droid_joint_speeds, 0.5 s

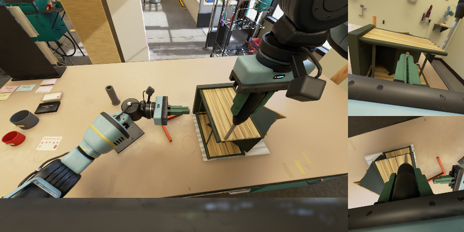R joints 133 44 -85 122 110 -98 74, 385 -166 332, 1 0 -100, -11 99 0, 36. L joints 61 19 -45 83 -59 52 -80, 513 -48 173, -1 -100 0, -100 1 0, 2. Torso joints 427. Base. Head 0 52. Camera 177 0 570, 62 0 -79, 0 -100 0

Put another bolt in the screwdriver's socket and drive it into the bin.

[0.00, 0.00, -0.01, 0.01, 0.00, 0.01, 0.01, 0.76, 0.00, 0.00, -0.01, 0.00, 0.01, -0.01, -0.01, 1.00, 0.000, 0.000, 0.000, 0.000, 0.00, 0.00]
